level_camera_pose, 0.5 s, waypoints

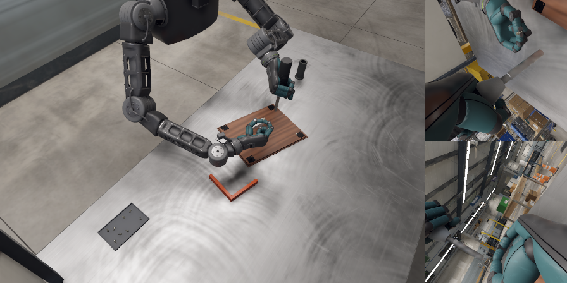R 194 791 776, 42 -20 88, 90 -2 -44, 0, tips 18 39 106, 20 51 108, 7 45 63, -10 43 56. L 288 660 770, 88 25 -39, 46 -37 81, 0, tips 36 -62 103, 20 -35 73, 5 -34 72, -9 -30 68. Base. Camera 962, 0 76 65, 100 0 0
R549698444542480588590498456000t500500500i500500500m500500500r500500500 L572665442588525461546463581000t500500500i500500500m500500500r500500500 B500500500

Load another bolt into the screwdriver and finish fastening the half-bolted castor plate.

R555695453542476588590498457000t501504497i501496497r500499500 L568660443588524460546468583000t497489494i502493479m500492479r500488478
